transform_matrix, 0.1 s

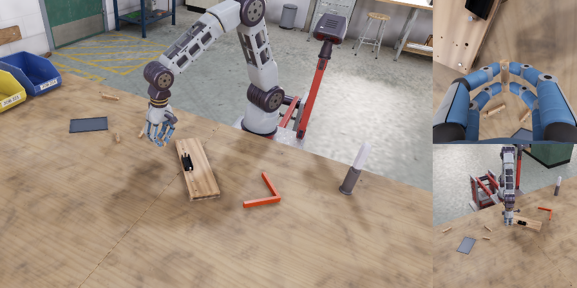R 778 -253 77, 0 0 -100, 95 -32 0, 9, tips 18 -12 146, 18 13 146, -18 13 146, -18 -12 146. Base. Camera 1562 265 764, -75 -28 -59, -42 91 9
matrix: 0.317 0.948 -0.004 0.778 0.948 -0.317 -0.003 -0.253 -0.004 -0.002 -1.000 0.077; gripper: 0.009; thumb: 0.018 -0.012 0.146; index: 0.018 0.013 0.146; middle: -0.018 0.013 0.146; ring: -0.018 -0.012 0.146
base: 0.000 0.000 0.000

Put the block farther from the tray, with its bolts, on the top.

matrix: 0.100 0.995 -0.004 0.763 0.995 -0.100 -0.004 -0.236 -0.005 -0.004 -1.000 0.082; gripper: 0.000; thumb: 0.018 -0.008 0.144; index: 0.018 0.005 0.143; middle: -0.018 0.005 0.143; ring: -0.018 -0.004 0.143
